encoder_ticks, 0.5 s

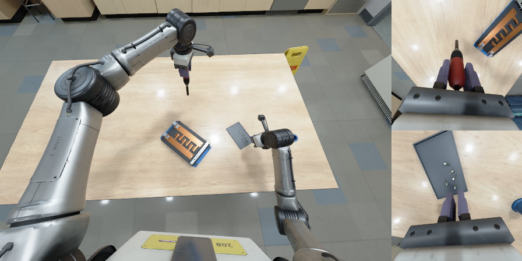R joints 3 23 -3 115 29 -97 -12, 441 -297 77, 28 13 -95, 44 -90 0, 9. L joints 87 12 -84 58 85 -93 -55, 662 72 302, 0 -1 -100, -98 19 0, 30. Torso joints 376. Base. Camera 216 3 739, 36 2 -93, 5 -100 0
2085,2305,2016,3354,2381,939,1915,9,3041,2188,1092,2711,3016,989,1418,30,376,0,0,2048

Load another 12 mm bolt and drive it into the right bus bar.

2085,2305,2017,3355,2382,940,1914,19,3042,2187,1092,2710,3016,988,1417,0,376,0,0,2121
